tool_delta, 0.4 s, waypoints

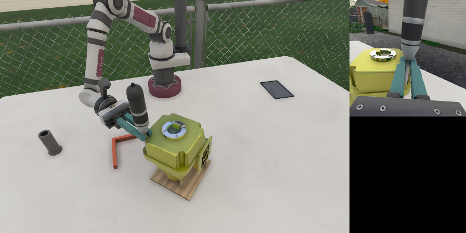R -90 353 345, 75 5 -66, -66 0 -75, 9. Camera 561, -2 65 76, 100 4 0

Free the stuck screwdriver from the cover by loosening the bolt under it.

R500499502500500499491
